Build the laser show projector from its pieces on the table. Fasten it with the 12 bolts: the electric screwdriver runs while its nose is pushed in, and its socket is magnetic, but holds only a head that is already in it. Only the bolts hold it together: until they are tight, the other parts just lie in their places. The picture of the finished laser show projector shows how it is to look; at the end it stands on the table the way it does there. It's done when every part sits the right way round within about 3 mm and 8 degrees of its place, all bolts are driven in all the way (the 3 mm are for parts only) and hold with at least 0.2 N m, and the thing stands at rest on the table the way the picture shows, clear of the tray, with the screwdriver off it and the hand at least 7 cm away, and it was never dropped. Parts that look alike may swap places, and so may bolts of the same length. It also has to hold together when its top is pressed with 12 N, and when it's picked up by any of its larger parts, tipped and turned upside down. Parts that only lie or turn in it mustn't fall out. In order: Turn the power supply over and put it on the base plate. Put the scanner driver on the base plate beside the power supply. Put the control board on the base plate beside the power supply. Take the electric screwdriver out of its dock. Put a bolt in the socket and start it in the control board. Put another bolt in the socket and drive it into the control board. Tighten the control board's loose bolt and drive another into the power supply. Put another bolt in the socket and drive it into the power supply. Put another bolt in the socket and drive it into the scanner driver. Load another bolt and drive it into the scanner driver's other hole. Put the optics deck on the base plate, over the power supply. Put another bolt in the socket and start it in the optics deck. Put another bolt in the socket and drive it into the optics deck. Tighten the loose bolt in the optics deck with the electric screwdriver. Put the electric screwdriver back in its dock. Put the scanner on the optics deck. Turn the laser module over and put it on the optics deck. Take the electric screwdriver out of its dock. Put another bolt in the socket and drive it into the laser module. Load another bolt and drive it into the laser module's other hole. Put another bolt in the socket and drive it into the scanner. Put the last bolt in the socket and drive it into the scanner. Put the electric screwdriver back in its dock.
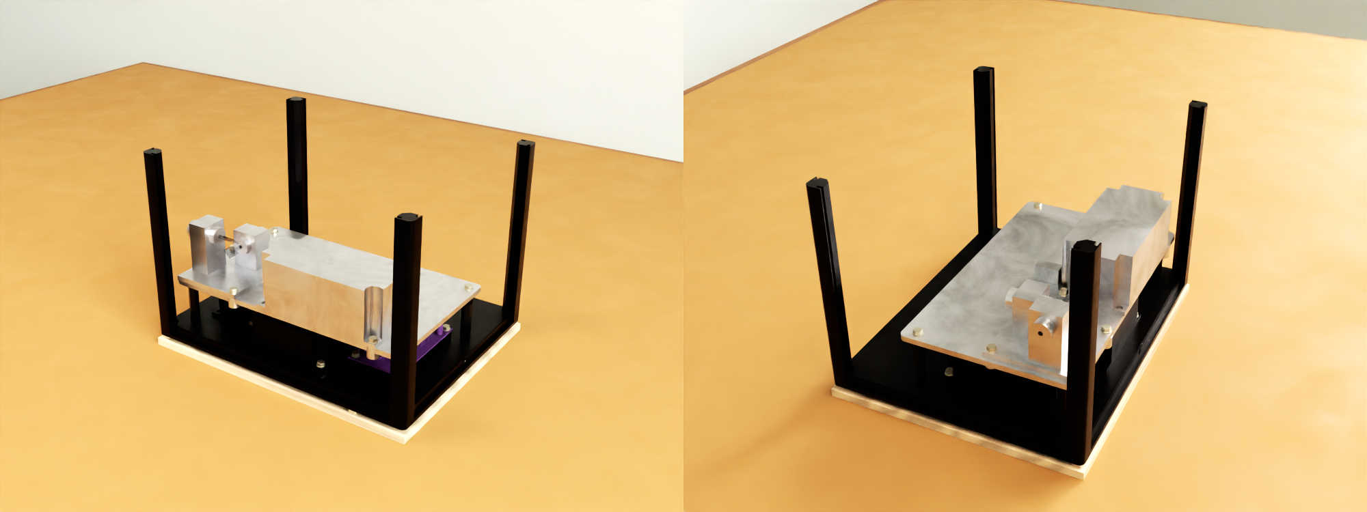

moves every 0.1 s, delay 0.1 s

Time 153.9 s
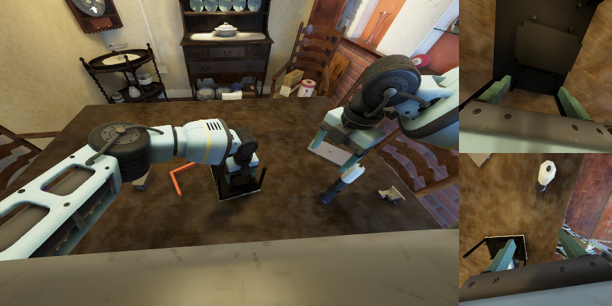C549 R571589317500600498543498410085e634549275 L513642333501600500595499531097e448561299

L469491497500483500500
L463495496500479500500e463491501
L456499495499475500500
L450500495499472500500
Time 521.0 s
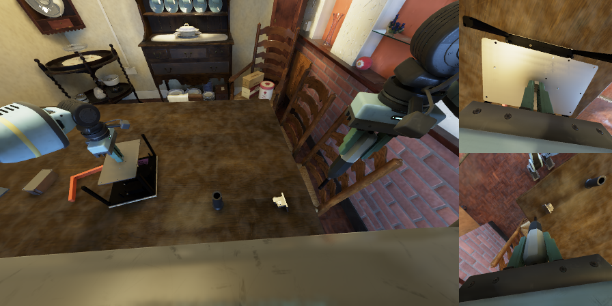C549 R572570306500600501405499530033e635543272 L393626341500600500527500404007e373553268

L499535501
L499528501
L499519500
L499511499
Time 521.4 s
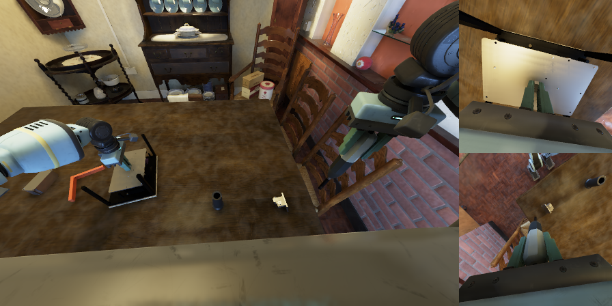C549 R572570306500600501405499530033e635543272 L393640342500600500527500404007e376559270

L500505499
hold
hold
hold
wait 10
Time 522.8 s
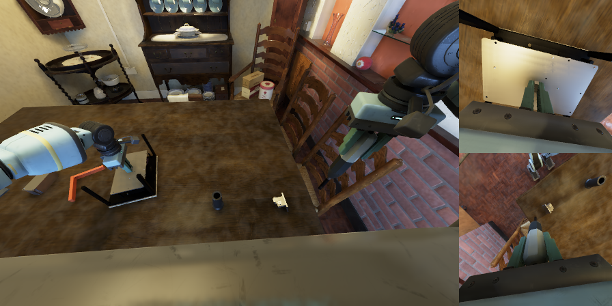C549 R572570306500600501405499530033e635543273 L393643342500600500527500404007e377561271

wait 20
L501499500
L502499500
L503500500
L505501500
L507503500499500500500
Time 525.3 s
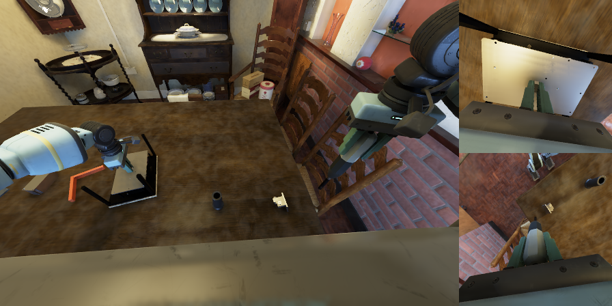C549 R572570306500600501405499530033e635543273 L393643342500600500527500404007e377561271

L506504500
L504504500
L502503500
L501502500
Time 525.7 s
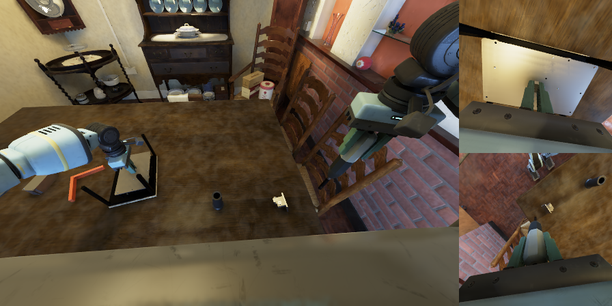C549 R572570306500600501405499530033e635543272 L396645342500600499527499404007e378562272

L500501500
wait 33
L500499500500500500515
L500500500
hold
hold
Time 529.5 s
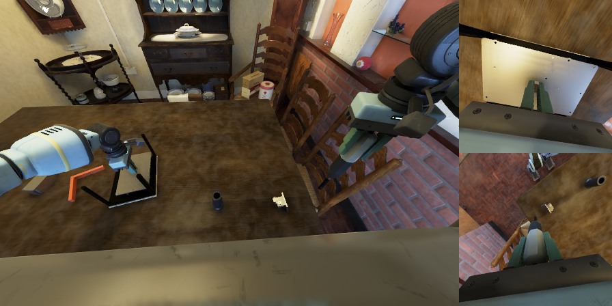C549 R572570306500600501405499530033e635543273 L396646342500600499527499404007e379563272

hold
hold
L500500499
hold
hold
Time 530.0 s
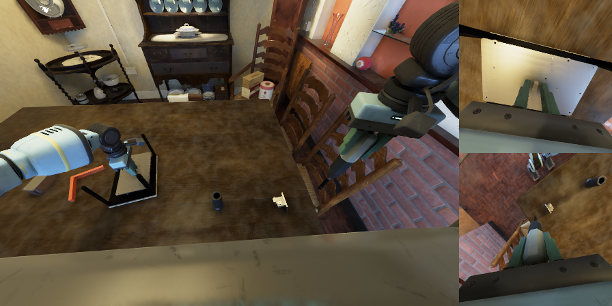C549 R572570306500600501405499530033e635543273 L396646342500600499527499404022e378563272

L500500500
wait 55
L500497500
L500494499
L500492499
L499489499
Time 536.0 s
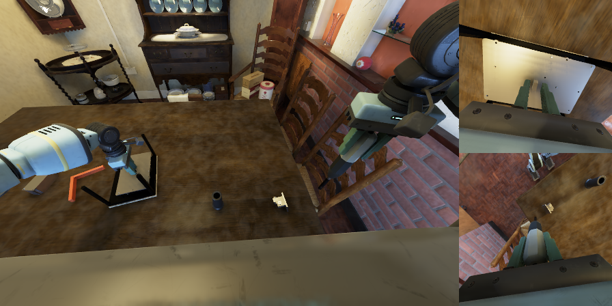C549 R572570306500600501405499530033e635543273 L396644341500600499527499404022e378562272

L500485500e497490499
L502481498
L504476495500501500500
L507473491500502500500
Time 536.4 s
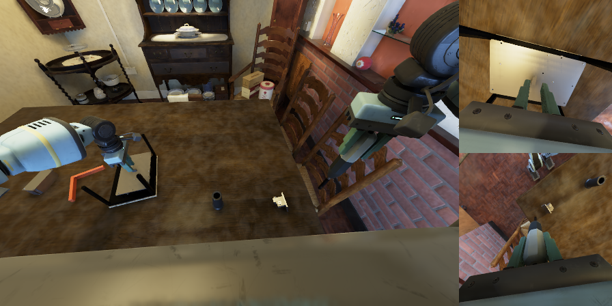C549 R572570306500600501405499530033e635543273 L397637341500600500527499404022e376559271

L509470486500503500500
L512468482500504500500
L515468478499505500500
L518468474499506499500e489485486
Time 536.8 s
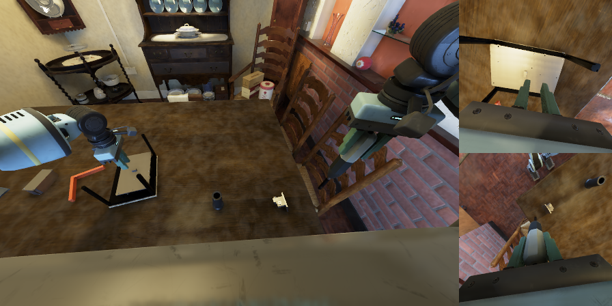C549 R572570306500600501405499530033e635543273 L401623335500600500522500402022e372553266

L521467471500507499500
L522466469500507500500
L521465469499507500500
L520466470499507500500
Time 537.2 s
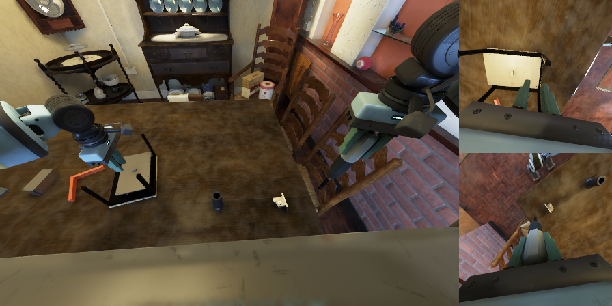C549 R572570306500600501405499530033e635543273 L410609322500600500512500401022e367547259

L519469473499506500500
L518471476499506500500
L514476481499505499500
L510482486499503499500
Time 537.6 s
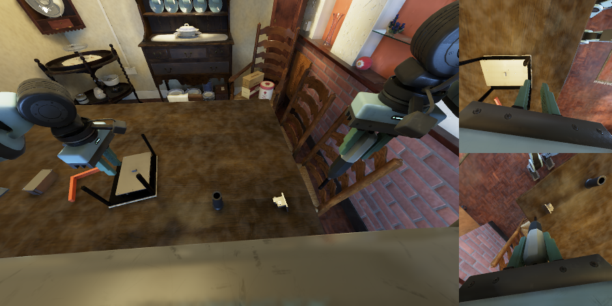C549 R572570306500600501405499530033e635543273 L418595311500600500502500400022e365543255

L507488490500502500500e500492499
L505492493500502500500
L503496497
L501499499
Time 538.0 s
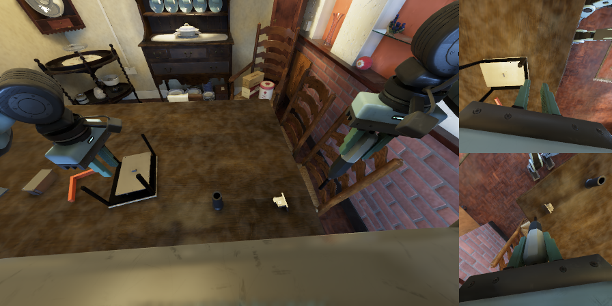C549 R572570306500600501405499530033e635543272 L421590306500600500499500400022e365540254

hold
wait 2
B500501500
B500503500
B501505500
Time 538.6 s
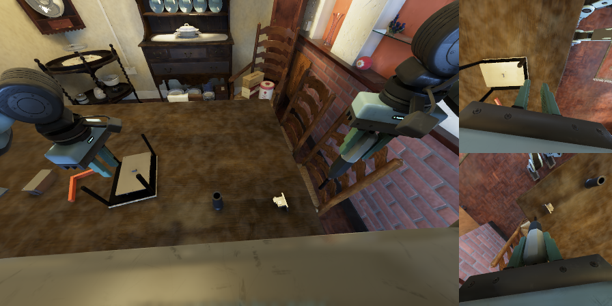C549 R572570306500600501405499530033e635543272 L421590306500600500499500400022e365540254

B501507500
B501510500
B501512500
B501514500
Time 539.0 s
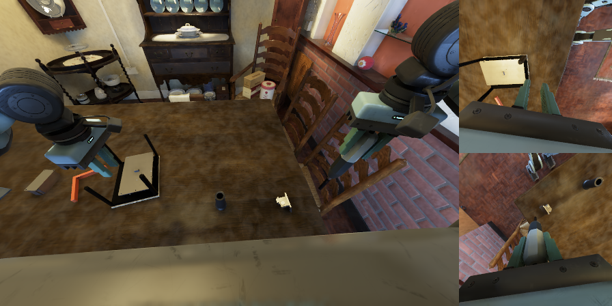C549 R572570306500600501405499530033e636543272 L421590306500600500499500400022e365540254

B501516500
B502518500
B502519500
B502521500
